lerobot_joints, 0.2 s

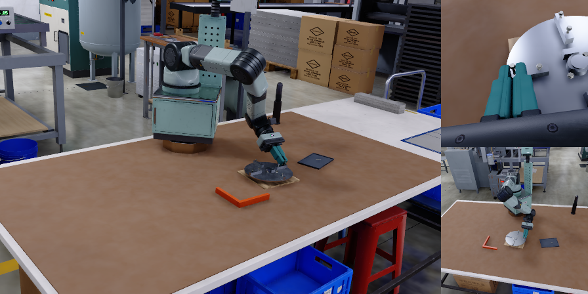R joints -44 81 39 125 -151 94 -28, 190 403 46, 68 52 -53, 61 -79 1, 6. Camera 1976 261 739, -94 -5 -35, -8 99 7
{"j1.pos": -43.7, "j2.pos": 80.9, "j3.pos": 38.6, "j4.pos": 125.0, "j5.pos": -151.1, "j6.pos": 93.6, "j7.pos": -27.6, "grip.pos": 7}

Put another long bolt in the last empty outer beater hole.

{"j1.pos": -43.7, "j2.pos": 81.1, "j3.pos": 38.4, "j4.pos": 124.8, "j5.pos": -151.3, "j6.pos": 93.6, "j7.pos": -27.6, "grip.pos": 0}
